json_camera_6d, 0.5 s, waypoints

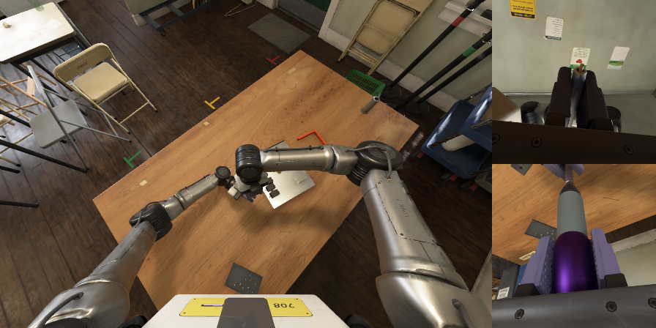R 25 96 588, 11 59 80, 93 -35 13, 36. L 28 154 738, 81 56 -15, 58 -76 30, 10. Base. Head 0 69. Camera 883, 0 -36 -93
{"right": {"position": [0.025, 0.096, 0.588], "rotation": [-0.357, -0.730, 0.583, 0.928, -0.348, 0.133], "gripper": 0.036}, "left": {"position": [0.028, 0.154, 0.738], "rotation": [-0.057, 0.325, 0.944, 0.580, -0.759, 0.296], "gripper": 0.010}, "base": [0.000, 0.000, 0.000], "head": [0.002, 1.200]}

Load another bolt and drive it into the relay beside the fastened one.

{"right": {"position": [0.025, 0.096, 0.588], "rotation": [-0.358, -0.729, 0.583, 0.928, -0.348, 0.134], "gripper": 0.000}, "left": {"position": [0.028, 0.153, 0.738], "rotation": [-0.054, 0.324, 0.944, 0.580, -0.760, 0.294], "gripper": 0.025}, "base": [0.000, 0.000, 0.000], "head": [0.003, 1.200]}
